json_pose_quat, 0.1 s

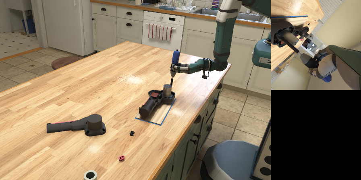R 478 351 199, 99 11 -2, -11 99 5, 26, tips 16 27 124, 24 68 125, 7 68 125. Base. Camera 85 1429 653, 44 -76 -47, -85 -52 4
{"arm": {"position": [0.478, 0.351, 0.199], "rotation": [0.699, -0.023, 0.713, 0.056], "gripper": 0.026, "thumb": [0.016, 0.027, 0.124], "index": [0.024, 0.068, 0.125], "middle": [0.007, 0.068, 0.125]}, "base": [0.000, 0.000, 0.000]}

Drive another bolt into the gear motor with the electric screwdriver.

{"arm": {"position": [0.479, 0.351, 0.197], "rotation": [0.698, -0.024, 0.713, 0.057], "gripper": 0.011, "thumb": [0.018, 0.056, 0.113], "index": [0.022, 0.052, 0.120], "middle": [0.006, 0.055, 0.120]}}
